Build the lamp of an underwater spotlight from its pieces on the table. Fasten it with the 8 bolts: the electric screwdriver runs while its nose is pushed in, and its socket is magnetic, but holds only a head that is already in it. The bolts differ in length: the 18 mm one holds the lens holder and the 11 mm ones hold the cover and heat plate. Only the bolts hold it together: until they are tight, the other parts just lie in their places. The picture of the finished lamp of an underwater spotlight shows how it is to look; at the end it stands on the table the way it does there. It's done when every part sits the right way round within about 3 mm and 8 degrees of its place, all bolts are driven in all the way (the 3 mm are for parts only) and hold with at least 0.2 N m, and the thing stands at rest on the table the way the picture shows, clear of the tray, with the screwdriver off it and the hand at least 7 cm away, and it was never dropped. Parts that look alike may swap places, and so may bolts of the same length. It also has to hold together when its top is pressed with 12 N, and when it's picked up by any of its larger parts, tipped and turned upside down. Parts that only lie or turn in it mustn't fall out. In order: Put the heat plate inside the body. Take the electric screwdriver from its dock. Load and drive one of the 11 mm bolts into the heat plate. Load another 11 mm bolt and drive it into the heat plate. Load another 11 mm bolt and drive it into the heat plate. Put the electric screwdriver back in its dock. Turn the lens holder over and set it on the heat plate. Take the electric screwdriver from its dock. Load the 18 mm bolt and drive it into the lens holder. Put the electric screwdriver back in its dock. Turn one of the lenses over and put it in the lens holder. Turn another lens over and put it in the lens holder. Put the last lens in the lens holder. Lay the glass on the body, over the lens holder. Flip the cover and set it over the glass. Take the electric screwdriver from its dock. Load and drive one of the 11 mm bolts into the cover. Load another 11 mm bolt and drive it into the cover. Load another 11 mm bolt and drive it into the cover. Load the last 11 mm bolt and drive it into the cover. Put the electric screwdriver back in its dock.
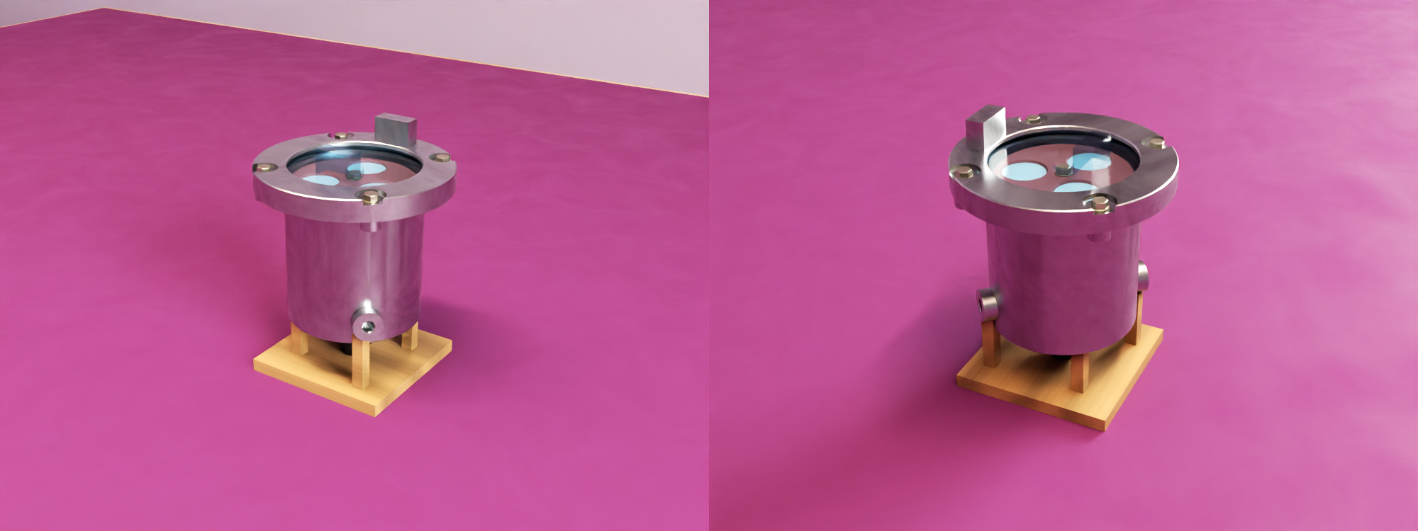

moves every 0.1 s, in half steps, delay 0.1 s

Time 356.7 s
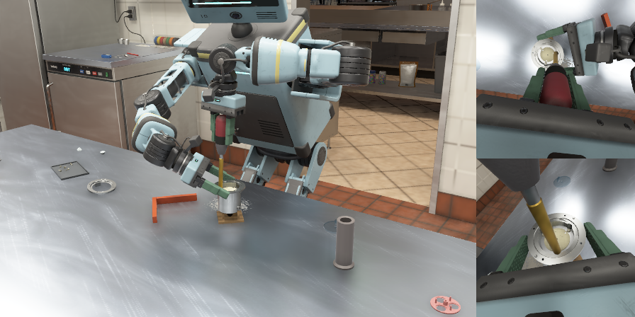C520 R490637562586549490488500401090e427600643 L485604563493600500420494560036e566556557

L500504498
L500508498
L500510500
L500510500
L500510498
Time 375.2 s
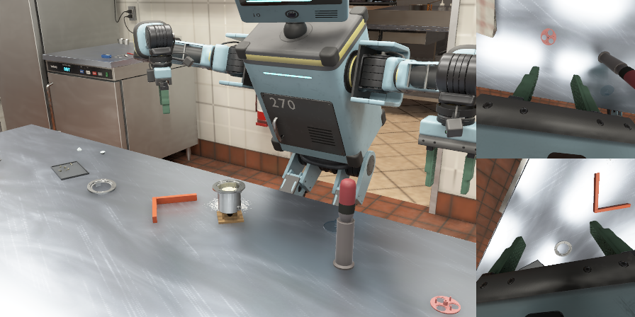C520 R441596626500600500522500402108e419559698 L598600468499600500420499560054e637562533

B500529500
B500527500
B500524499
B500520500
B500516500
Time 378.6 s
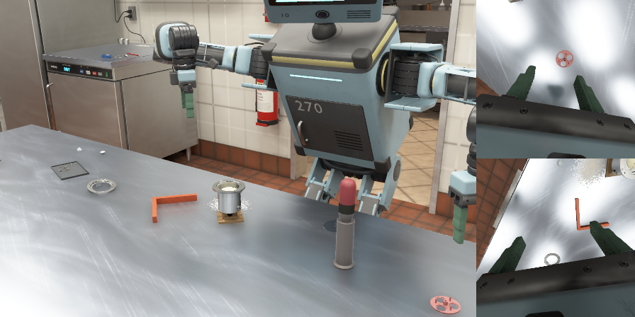C520 R458596613500600500522500402108e437559685 L607622457500600499403499475068e654568519

L471574507500416500500
L477564506500430500500e487514494
L485554504500448500500
L492534501498470500500
L496518499498488500505
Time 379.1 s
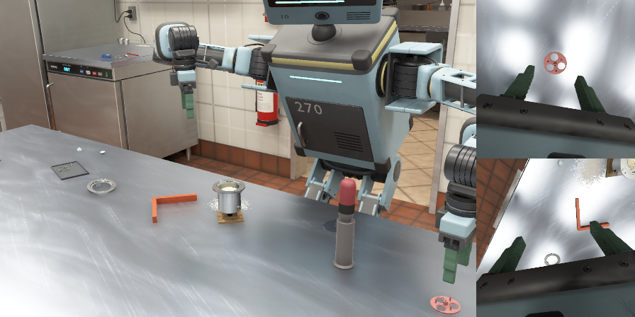C520 R458596613500600500522500402108e437560685 L601640458500600500437500422068e650573517

L500508500500496500500
hold
L500498500500500500497
hold
L500500500
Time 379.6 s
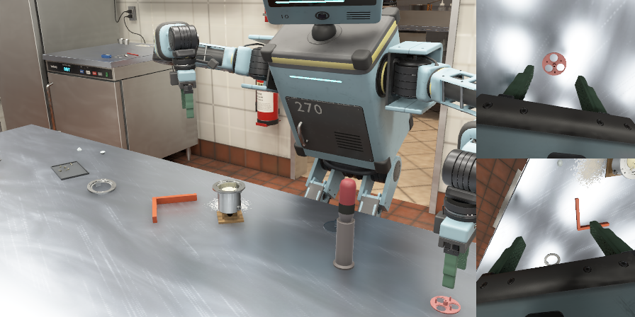C520 R458596613500600500522500402108e437559685 L600642458500600499440499420070e650574517

hold
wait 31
L500506500500492500500
L498518500500478502500
L496536503500458502500
L493556507500436500500
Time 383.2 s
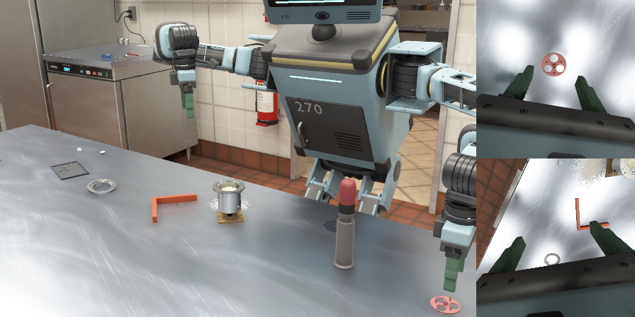C520 R458596613500600500522500402108e437559685 L600644458499600499450499413070e649575517

L493560507500436500500
L497554505500452502500
L498540502500474502500
L500526500
L500512500
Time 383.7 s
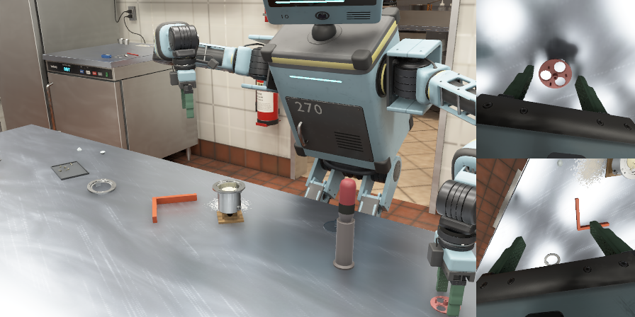C520 R459596613500600500522500402108e437559685 L599658459498600500490500400070e647580516

L500504500
hold
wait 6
L500502500
L500504500
L498504500
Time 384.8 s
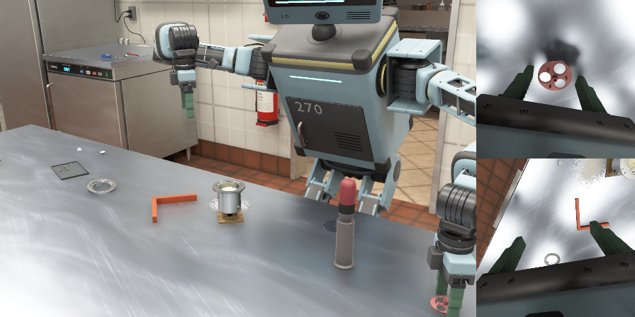C520 R458596613500600500522500402108e437559685 L599659459498600500490499401070e647581516

L498504500
hold
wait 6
L498504500498498500496
hold
L498504498498500500496
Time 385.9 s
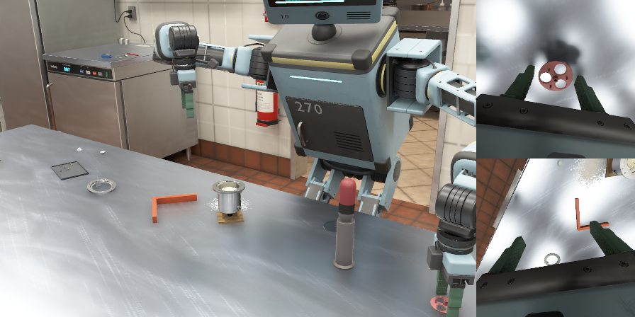C520 R459596613500600500522500402108e437559685 L599659460499600500490500400066e647581516

hold
L497504496498500500496
Le496494499
L497504496498500502496
hold
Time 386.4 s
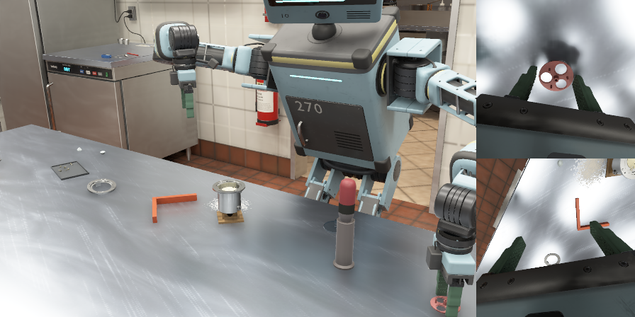C520 R458596613500600500522500402108e437559685 L599659460499600499490499401056e646580516

L500506500500500500496
hold
L500504500500500500496
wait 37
R502500498 L500502500
R503502495498502498500 L500496500
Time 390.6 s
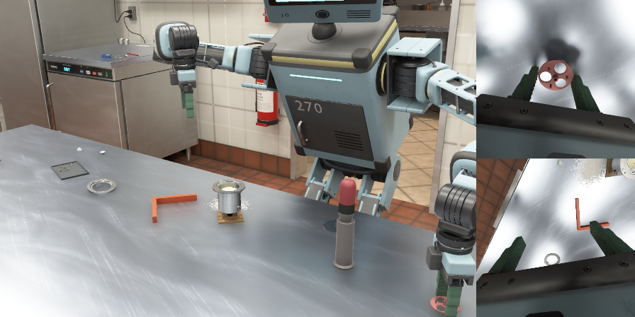C520 R459596613500600500522500402108e437559685 L599659460499600500490500401055e646580516

R507502493495504493500 L500480500
R513504490492506489500 L498458502500502502500
R518506483490508485496 L497440505503508504500
R523506476487512480500 L493426507506516509500
R526508472486514476500 L488416512510526513500
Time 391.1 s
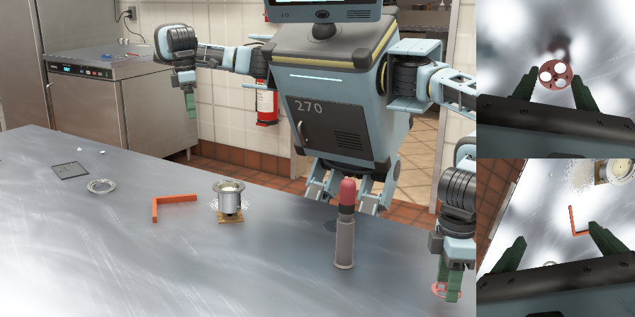C520 R462597609510599493516492402104e437560686 L598649460496600501486500401055e649577517

R530508469484514474500 L484406517511532517500
R533508468483516472495 L482402517511536520500e513472504
R534508470483516470500e502514514 L483402519510538523500
R532508473485514470497 L485400521510538525500
R532504471485514470500 L483398519508536527500
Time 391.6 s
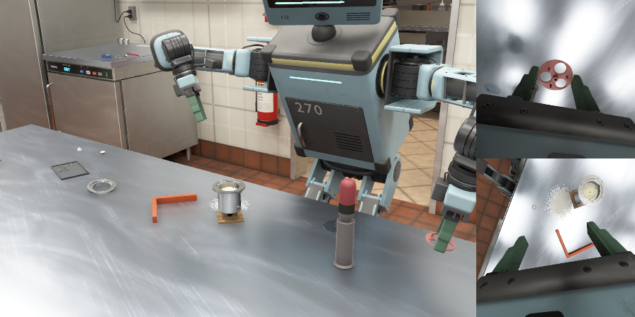C520 R471599601532591476497475403096e437565688 L594622465480597513454503411055e652570518

R532510471487514468500 L481412521506534525500
R530506469487512470500 L474414526504534526500
R528506471487512470495 L464432542504536528500
R530504473487512468500 L452458556503534530500
R530504473489512467497 L444478570501532530500
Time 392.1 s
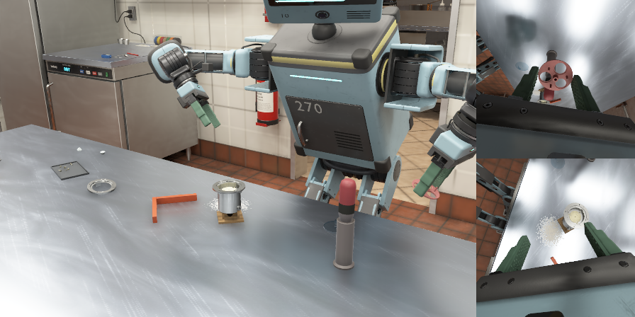C520 R479602593553575460477468408091e437569690 L586600474463589527428491431055e653566518

R530504471489510467500 L435490577501532530500
R530504471490510465500 L432496582499532533500
R528504471490510465500 L432498582497530533500
R528502471490508465495 L434496581497528535500
R528502473490506465500 L434496583495528535500
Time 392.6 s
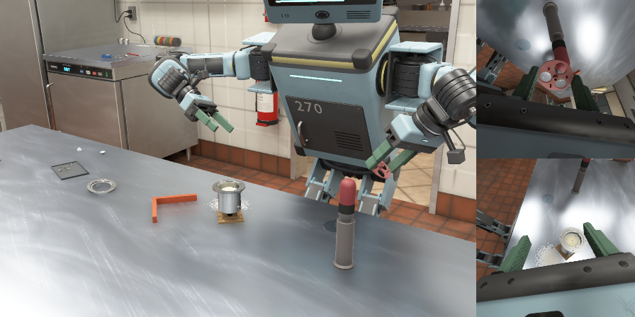C520 R487603585569550448458470414083e437574690 L568597495448576539417466456055e657569520

R528502473493506467497e498524486 L432496584495526535500e502508502
R528502471493506467500 L430494584494526537500
R528502471492506465500 L430494582492524538500
R528504473492504465500 L430496582492522538500
R527502476492504465495 L432496582492522540500
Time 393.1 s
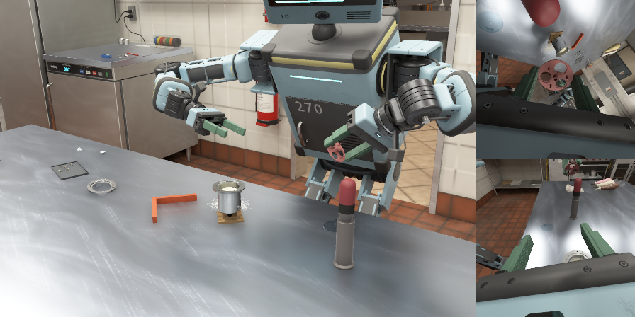C520 R495603577578522442445480419080e437583685 L550596518436559548426437479055e657573520

R526502474492502465500 L432494582490520540500e476520490
R524502474492502465500 L430496582490518540500
R525502476492500465500 L430496580488516540500
R525500476493500469496e518552473 L432502580488514540500
R525498478494500475500 L436510579488514540500
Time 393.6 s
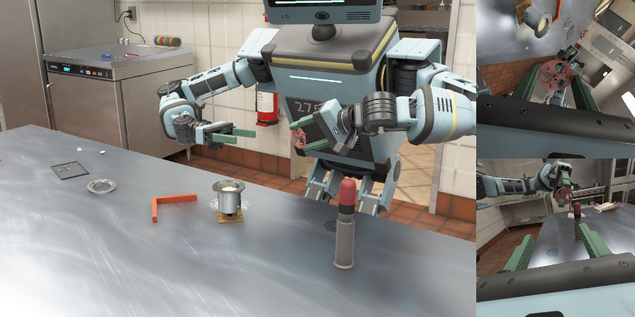C520 R502604571580491441440494420071e440599679 L531594540427539556452412499055e649579517

R523498478497500482500 L442520572488512540500
R523500480498498486500 L447530565489508536500
R520496483 L454528554492504528500e457544499
R516496487499500496500 L460524541495502517500
R511498492 L470516527497502507500
